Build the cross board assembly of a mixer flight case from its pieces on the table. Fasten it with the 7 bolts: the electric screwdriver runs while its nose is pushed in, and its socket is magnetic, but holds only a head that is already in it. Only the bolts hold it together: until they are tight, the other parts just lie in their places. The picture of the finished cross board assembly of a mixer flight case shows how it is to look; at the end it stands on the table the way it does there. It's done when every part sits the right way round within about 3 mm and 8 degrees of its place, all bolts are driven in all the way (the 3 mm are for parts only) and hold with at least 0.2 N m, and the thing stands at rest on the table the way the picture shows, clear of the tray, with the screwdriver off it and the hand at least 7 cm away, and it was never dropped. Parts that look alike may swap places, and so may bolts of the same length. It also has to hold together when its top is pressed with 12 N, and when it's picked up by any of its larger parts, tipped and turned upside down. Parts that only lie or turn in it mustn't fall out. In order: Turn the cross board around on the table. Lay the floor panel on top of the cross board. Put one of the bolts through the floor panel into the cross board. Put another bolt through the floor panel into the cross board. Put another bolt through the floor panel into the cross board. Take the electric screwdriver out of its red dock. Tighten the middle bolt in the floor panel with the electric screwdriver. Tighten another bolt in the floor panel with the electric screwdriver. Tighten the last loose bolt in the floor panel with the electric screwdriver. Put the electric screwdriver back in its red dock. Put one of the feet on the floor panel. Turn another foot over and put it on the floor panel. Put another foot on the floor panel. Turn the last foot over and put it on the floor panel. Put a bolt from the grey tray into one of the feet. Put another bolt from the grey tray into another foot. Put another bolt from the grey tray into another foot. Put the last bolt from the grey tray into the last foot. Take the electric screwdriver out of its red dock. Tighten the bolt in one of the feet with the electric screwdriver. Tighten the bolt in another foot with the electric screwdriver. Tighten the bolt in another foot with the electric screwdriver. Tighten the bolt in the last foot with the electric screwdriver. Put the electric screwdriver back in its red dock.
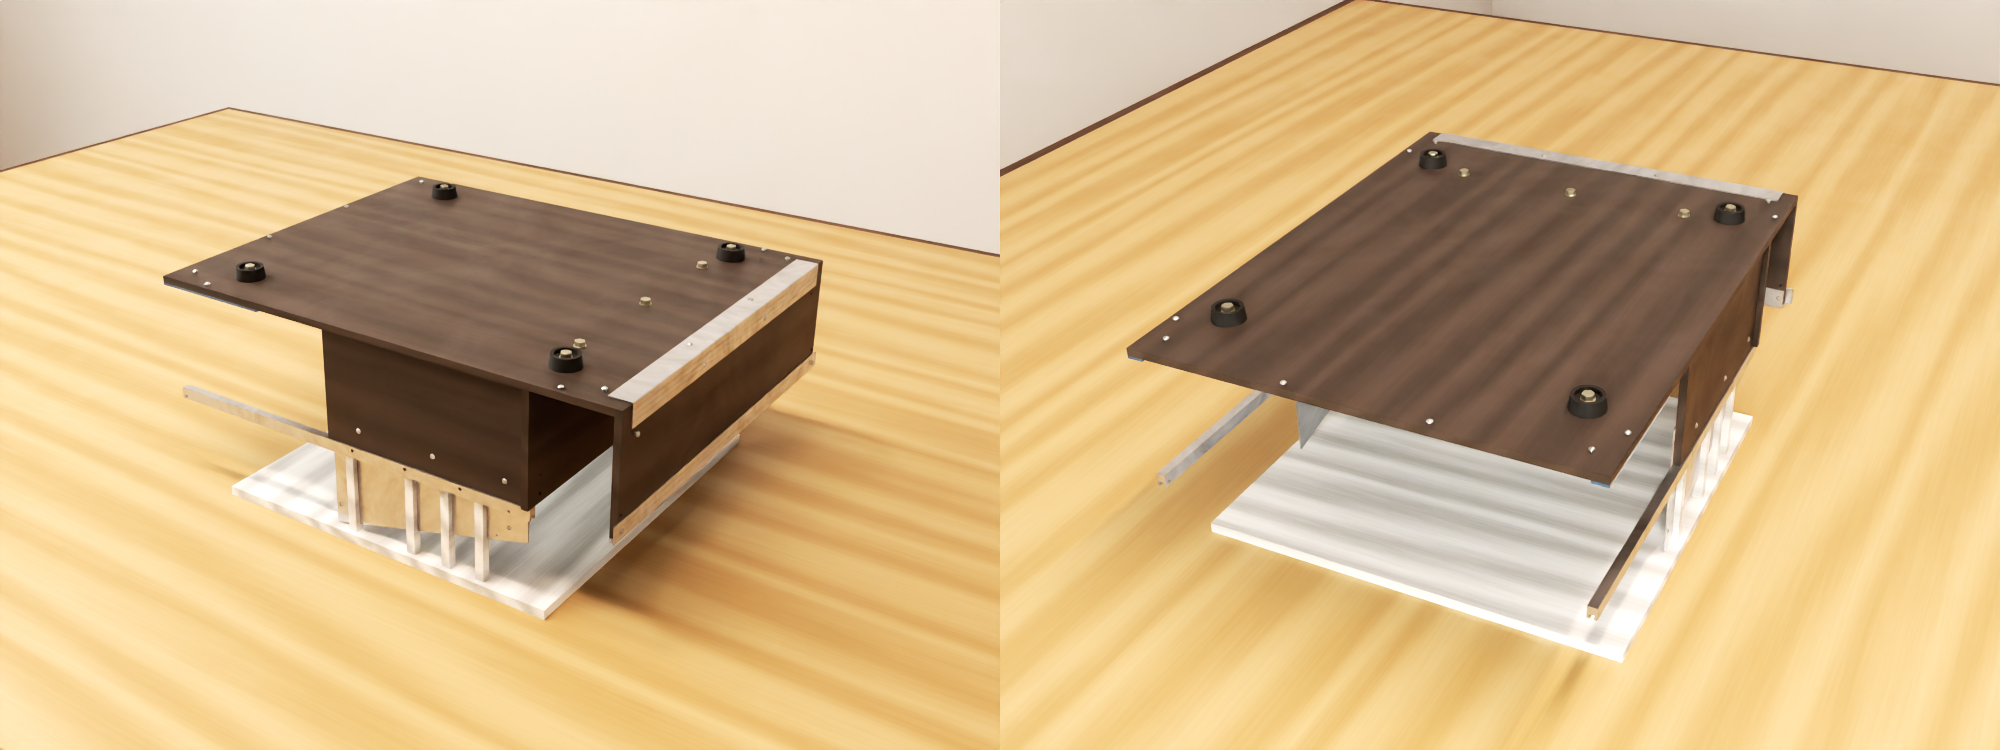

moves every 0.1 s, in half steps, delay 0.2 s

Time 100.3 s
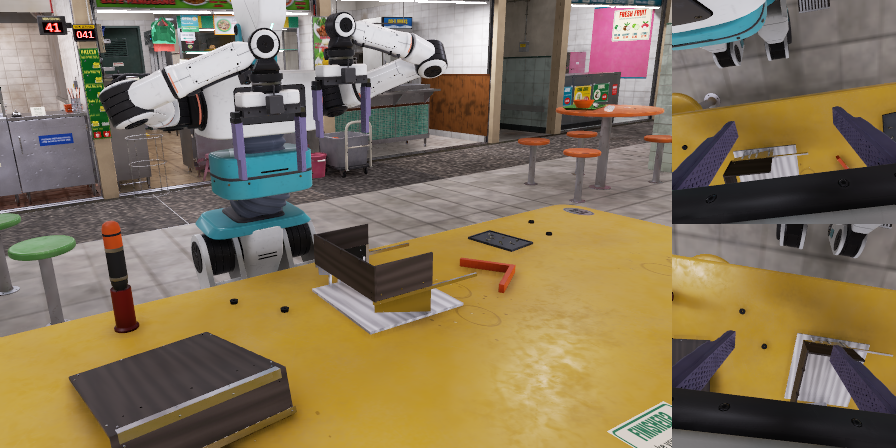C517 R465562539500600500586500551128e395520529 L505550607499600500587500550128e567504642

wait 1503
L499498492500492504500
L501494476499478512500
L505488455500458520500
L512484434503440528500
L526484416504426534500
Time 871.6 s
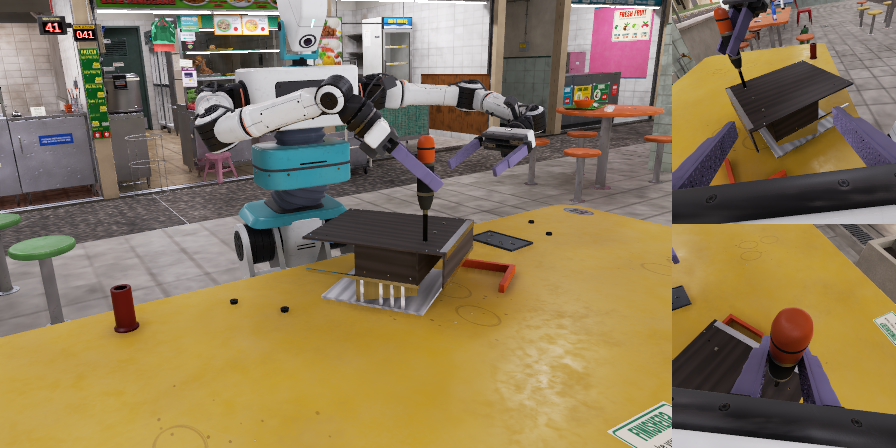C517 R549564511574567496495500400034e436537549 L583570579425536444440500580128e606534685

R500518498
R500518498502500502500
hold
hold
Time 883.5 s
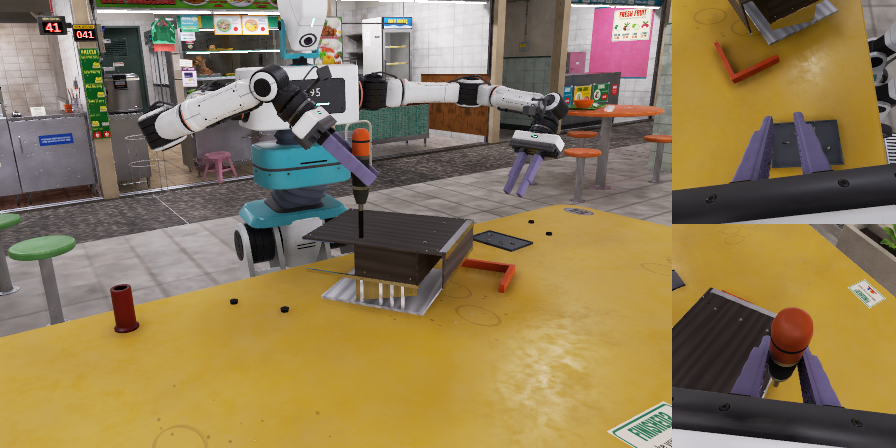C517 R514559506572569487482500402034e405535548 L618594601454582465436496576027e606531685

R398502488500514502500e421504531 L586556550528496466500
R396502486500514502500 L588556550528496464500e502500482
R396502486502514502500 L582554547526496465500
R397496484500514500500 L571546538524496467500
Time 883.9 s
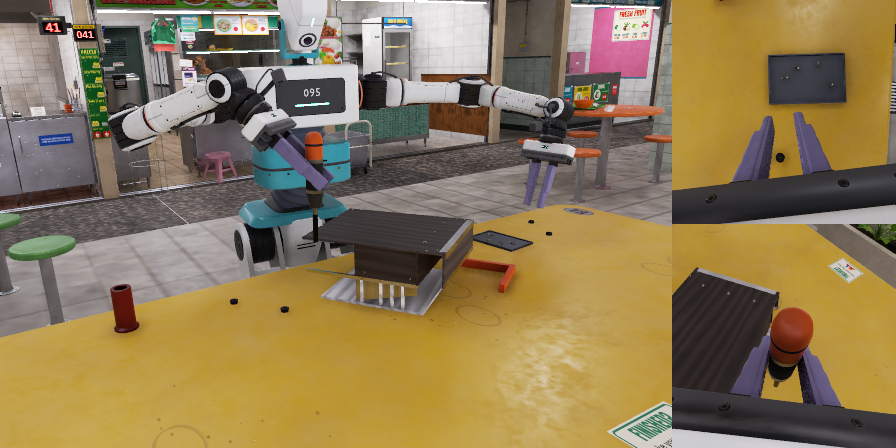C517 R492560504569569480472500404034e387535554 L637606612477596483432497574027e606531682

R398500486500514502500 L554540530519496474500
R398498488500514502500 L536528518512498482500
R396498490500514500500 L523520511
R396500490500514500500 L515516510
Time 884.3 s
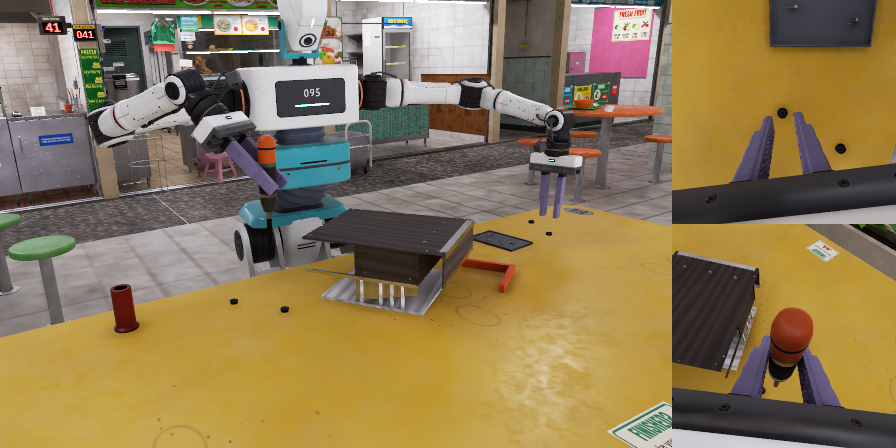C517 R472560501566570473463500407034e371534564 L650615619496600497430499571027e607532678

R396500492500514500500 L509514507
R399500494500514500500 L502514502
R396498492500514500500 L500510500
R394498488500514500500 L500506500
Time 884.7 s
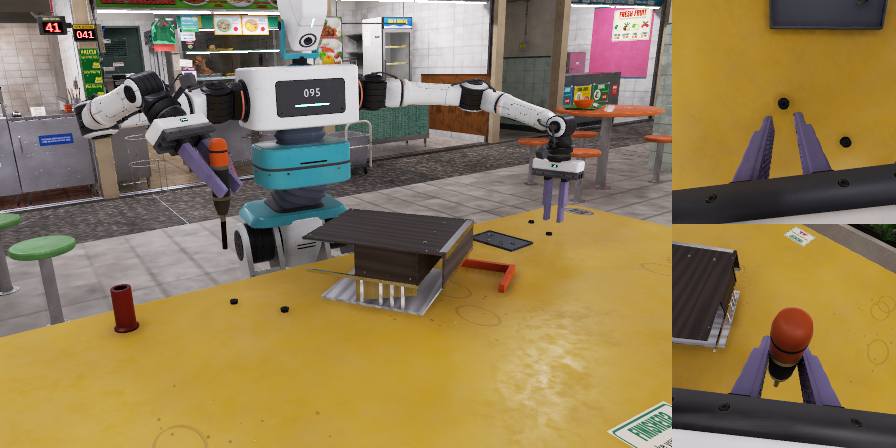C517 R449560499563570466453500412034e359531576 L654618622500600500430500571027e607533677

R396498486500514500500 L500504500
R398498488500514500500
R398500488498514498500
R400502488498514498500e483488540
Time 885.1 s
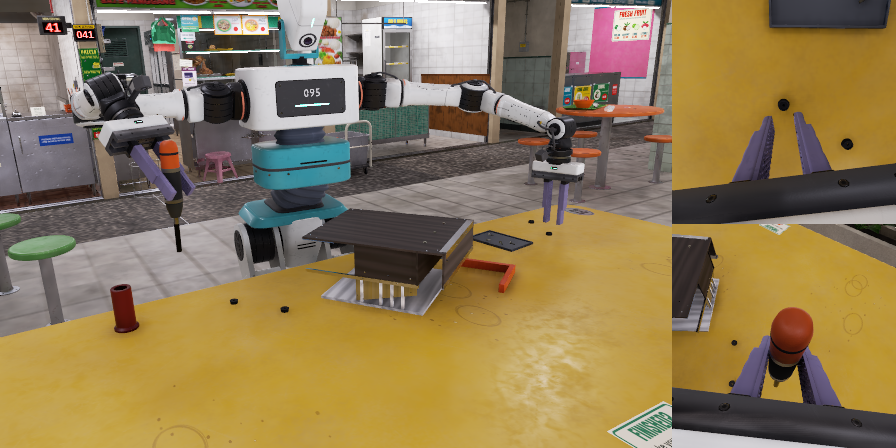C517 R424560496559569459443500418034e351526589 L654620622500600500430500571027e607534676

R408514489500514500500
R419528494500514500500
R437546497498510500500
R457560497
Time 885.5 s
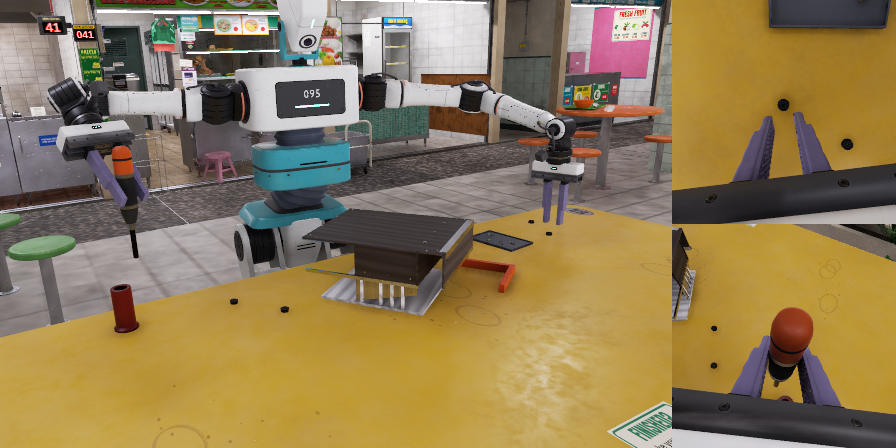C517 R403563493556568452435500424034e347523597 L654620622500600500430500571027e607534677

R480570498
R494574499
R500574498
R500572500
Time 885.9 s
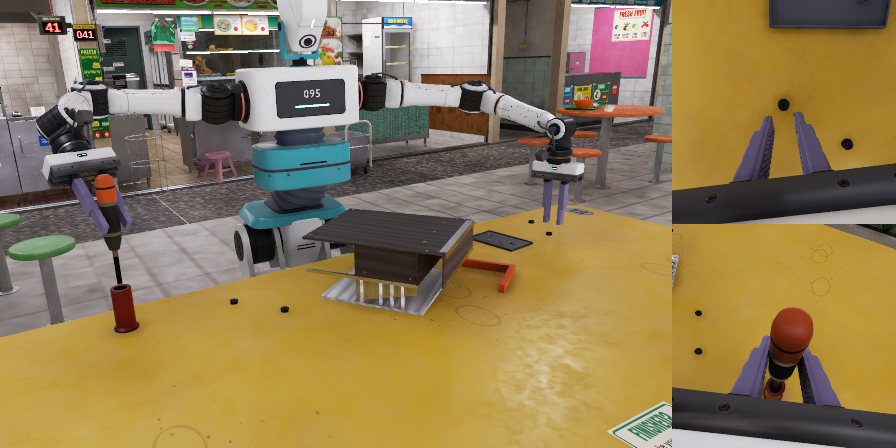C517 R395577493554567450433500426034e346522601 L654620622500600500430500571027e607534677

R500562502
R498550502
R498536500
R500526500
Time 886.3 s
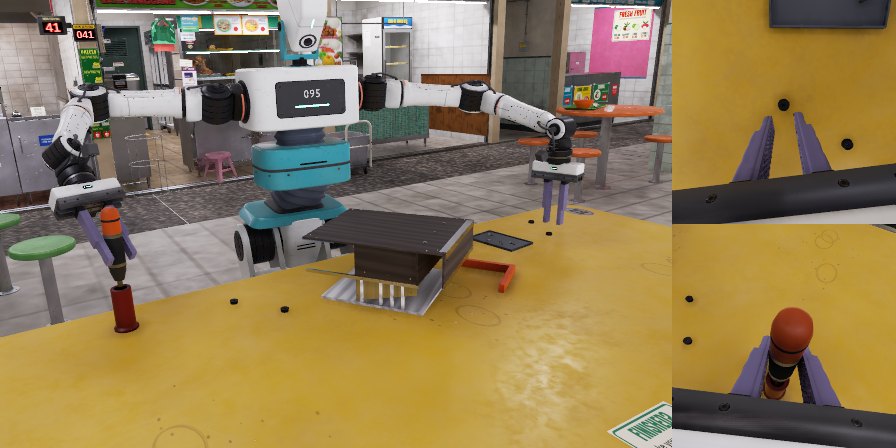C517 R396592492554567450432499426034e347523598 L654620622500600500430500571027e607534677

R500516502
R500510502
R500506500
R500506498
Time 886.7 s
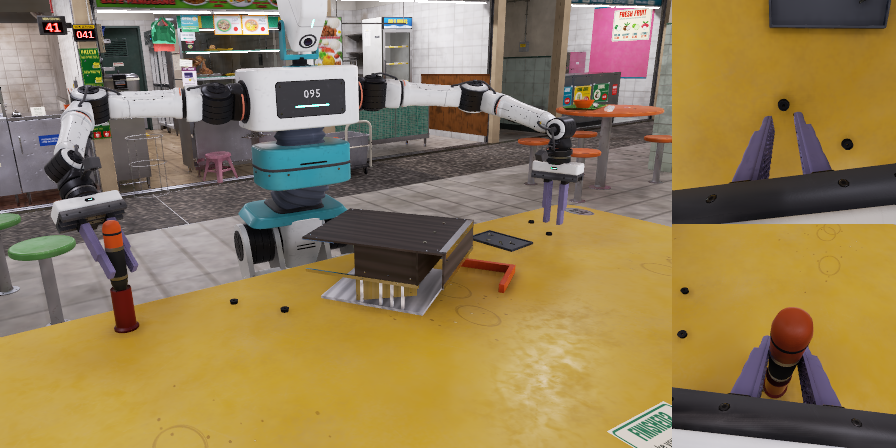C517 R395597493554568450432499426034e347525596 L654620622500600500430500571027e607534677

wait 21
R502506498500500500500
hold
hold
hold
hold
hold
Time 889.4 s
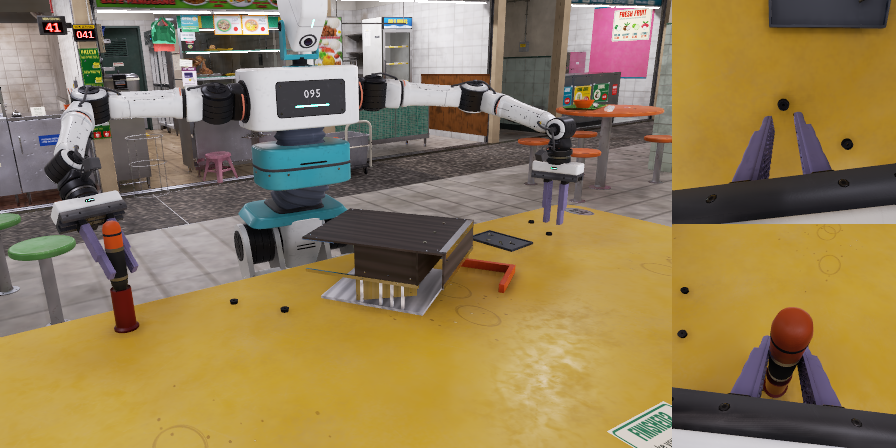C517 R395597493554568450432500426034e347525596 L654620622500600499430500571027e607534677

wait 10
L498502498
L493508495
L489516491
L486520488
L486522488
L491518491e501498492
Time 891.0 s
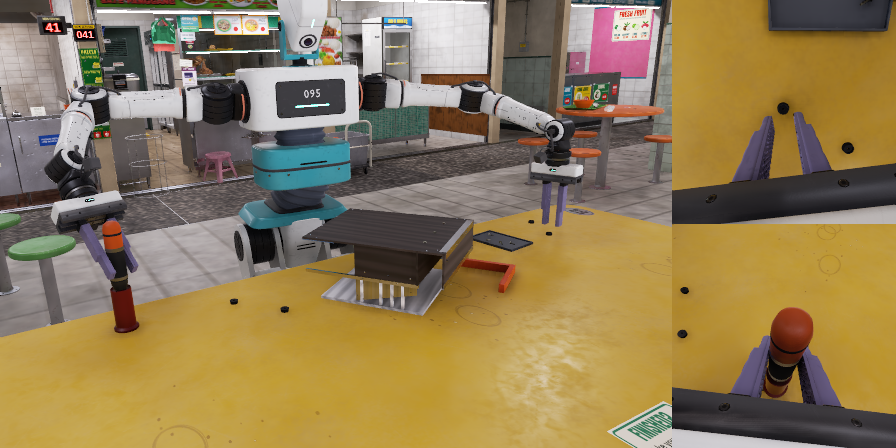C517 R395597493554568450432500426034e347525596 L652622621500600499430500571027e607534676

L495514495
L500510498
L500510500
L500508500
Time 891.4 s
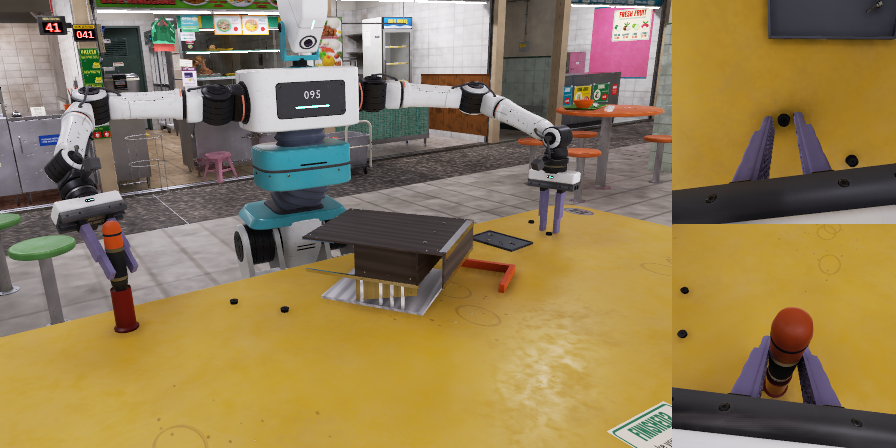C517 R395597493554568450432500426034e347525596 L650626619500600499430500571027e607535675

L500506500
L500504500
hold
L500502500
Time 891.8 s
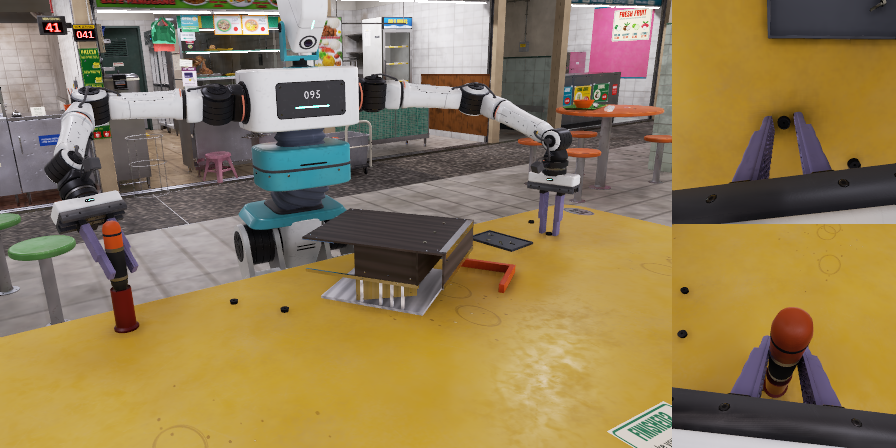C517 R395597493554568450432500426034e347525596 L650627619500600499430500571027e607535674

L500502500500500500485
hold
hold
hold
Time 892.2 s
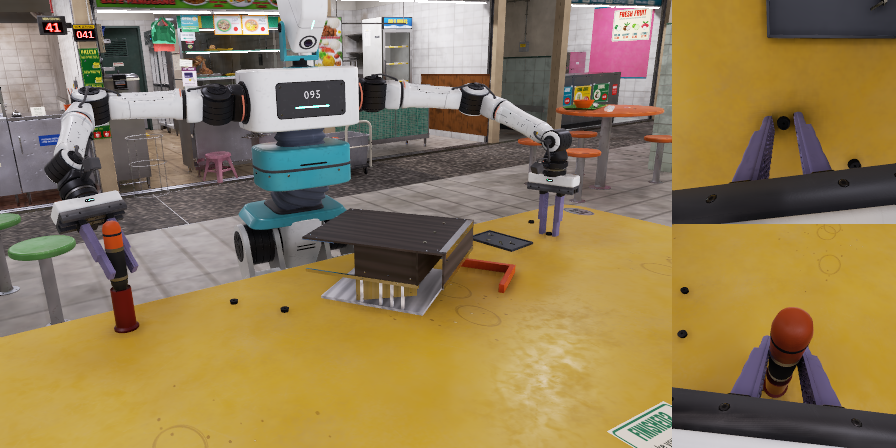C517 R395597493554568450432500426034e347525596 L650628619500600499430500571027e606536674

hold
hold
L500500498502500500495
hold
hold
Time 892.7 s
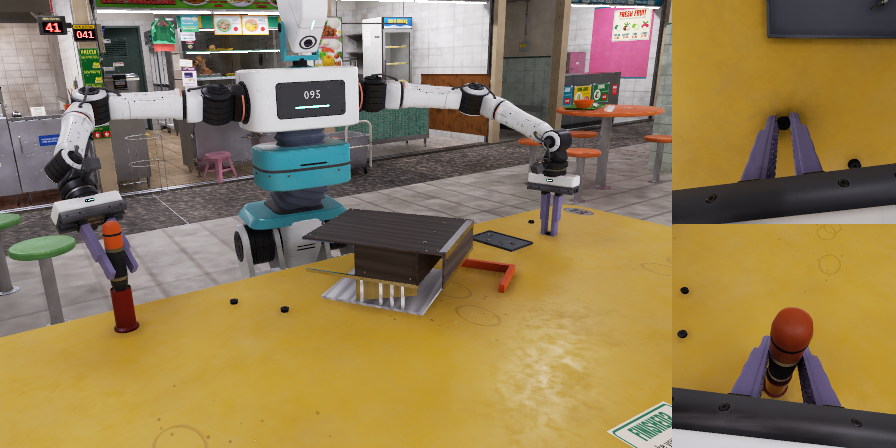C517 R395597493554568450432500426034e347525596 L650628619500600499430500571017e606536674

hold
hold
hold
hold
hold
hold
hold
hold
L500500500
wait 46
R502506500500500500526
R502508498
hold
hold
hold
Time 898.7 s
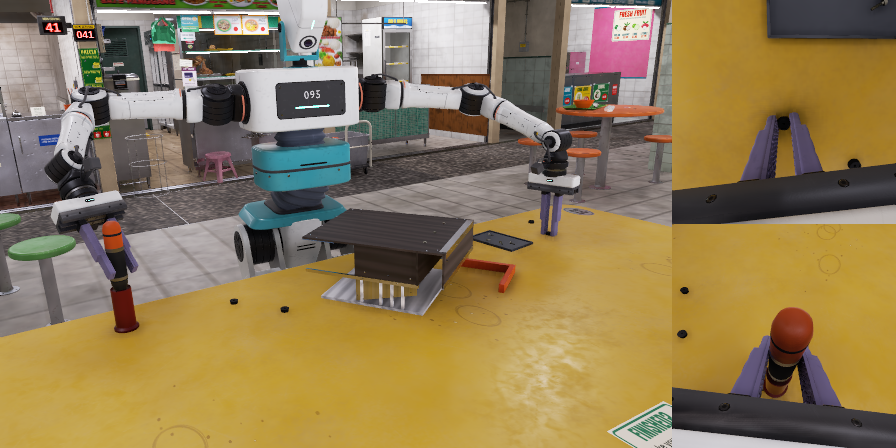C517 R395597493554568450432500426034e347525596 L650628619500600500430500571017e606536674

hold
hold
R495492507 L500492500
R486482514 L500480500
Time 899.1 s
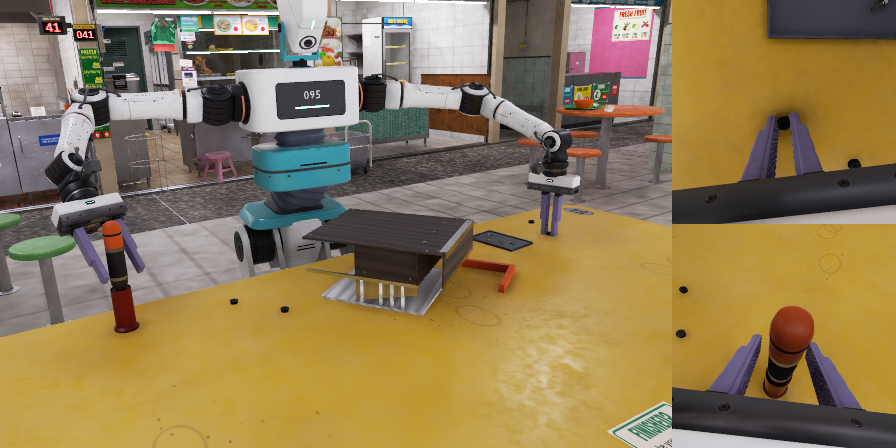C517 R396598492554568450432500426060e347526595 L650628619500600500430500571017e606536674

R473466525 L491466491
R462450539 L477458479
R455434544 L458454465500496500500
R459424541500498498467 L440456455500492500500
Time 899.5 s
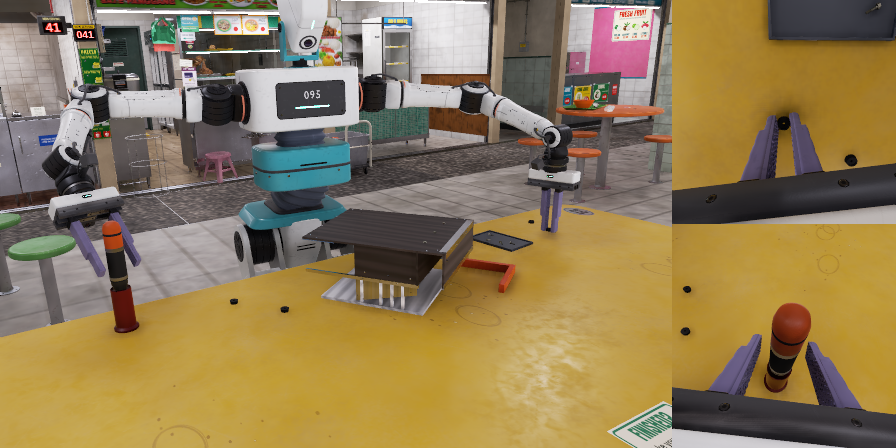C517 R393594495554568450432500426060e346523599 L650624618500600500430500571017e607534675

R470420532500496504500 L431462446500492500500
R484420520501492512500e497484523 L428466440500492500500
R501418512504488518500 L428466438500492502500
R517412508504488520500 L424464436500492502500
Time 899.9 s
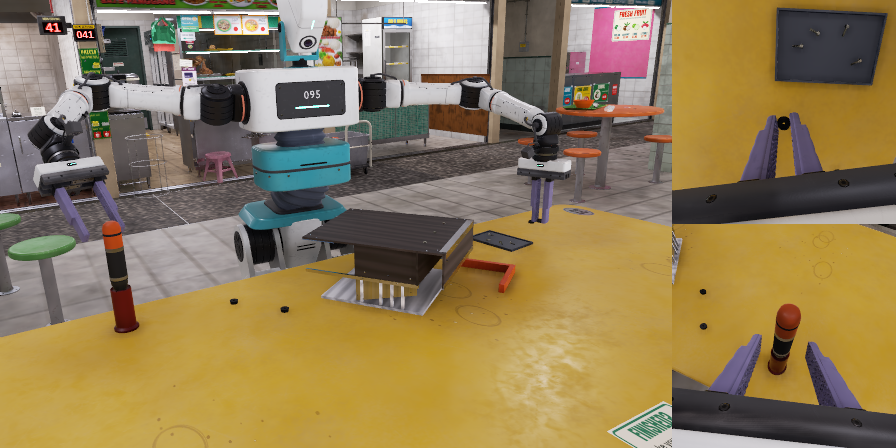C517 R384578504554568450433499426060e344517611 L638615609500600500427501568017e607531675

R540424511505486522500 L424468440500492500500
R562438517505484522500 L425470442500492500500
R579458521505484522500 L427470442500492502500
R589476522505482524500 L426470440500492502500
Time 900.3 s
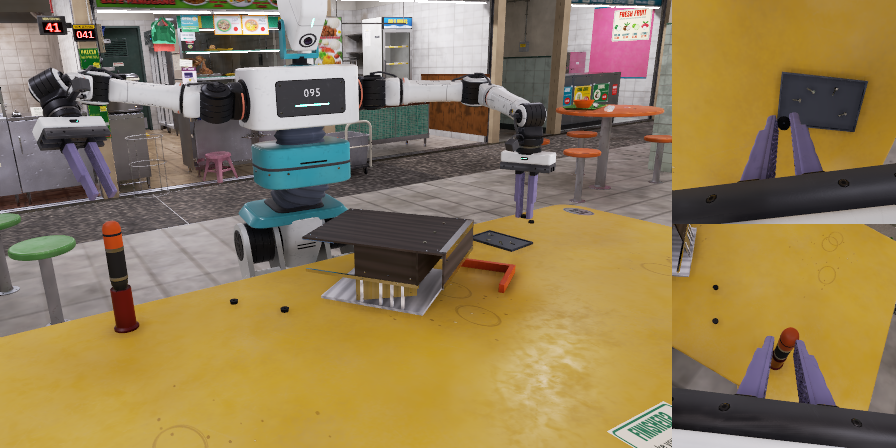C517 R386562506548576456439492421027e344514610 L624608597500600500423500564017e607528668

R596490525505482522500 L426472440500494500500
R598500527506482519500 L424472438498494500500
R596516529506482519500 L424470436498492500500
R592536527506482519500 L426470438500492502500
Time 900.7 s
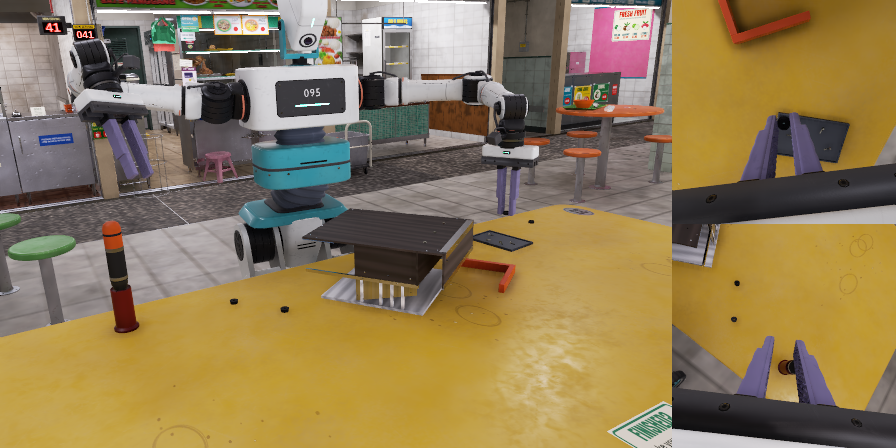C517 R406554512538586465453485413027e347517599 L606601583500600500419500559017e605527657

R581556525509480521500 L428470440500492502500
R569574520511478521500 L428468440498492500500
R552590516511478521500 L428468440500492500500e466480434
R534598512511478521500 L428468440500492500500
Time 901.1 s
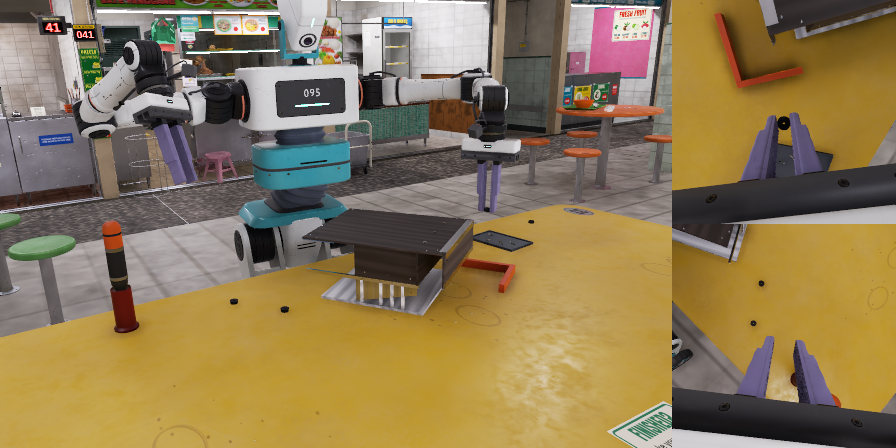C517 R426561518528593475468484407027e357533579 L589594569500600500416500554017e600525644

R521602508510480519500 L433470443498494500500
R515604504510480517500 L438474449498494500500
R508604503510482515500 L449476458500494500500
R504604502510482513500 L462482466500494500500
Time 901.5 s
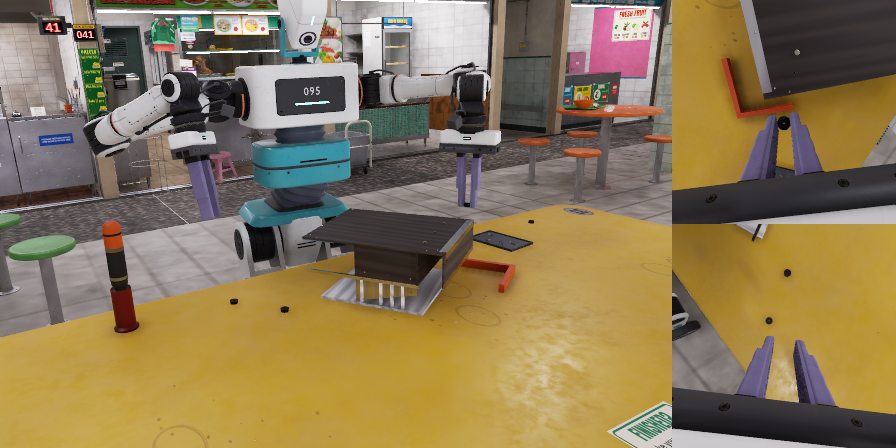C517 R434582520516598486486488402027e366542570 L574587557500600500413500549017e592521630

R502600502510482513500 L473490477
R502592504510482513500 L480498484
R502574504507486511500 L489502489
R502552502505492507500 L493506495
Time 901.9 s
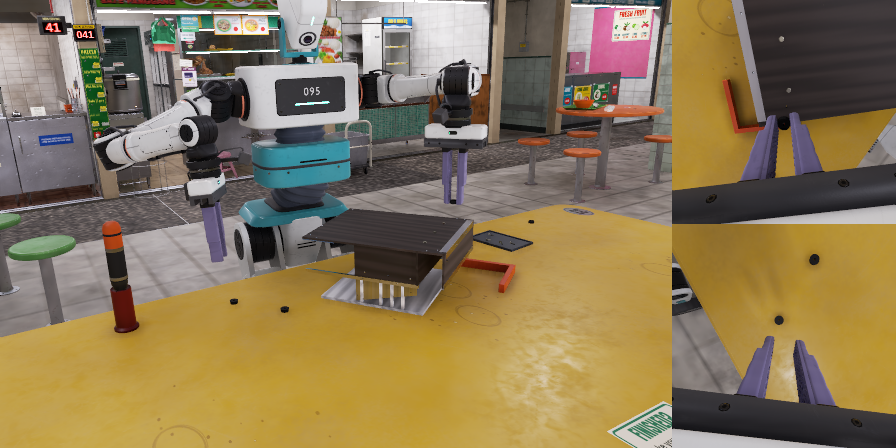C517 R435605521507600496501496400027e372550568 L565583549500600500411500545017e585519621

R500536500502496504500 L498508500
R500526500 L500508502
R500518500
R500512500 L500502500
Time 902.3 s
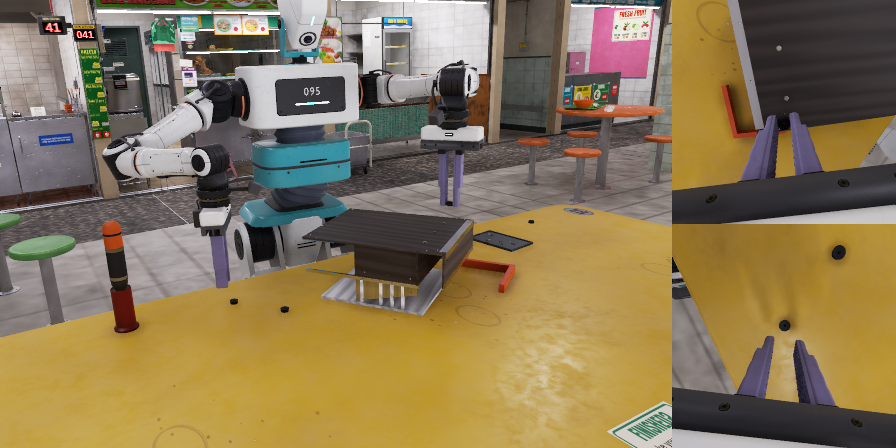C517 R436617521501600501508501400027e376555566 L563584548500600500411500545017e584520620

R500508500
R500506500
R500504500
hold
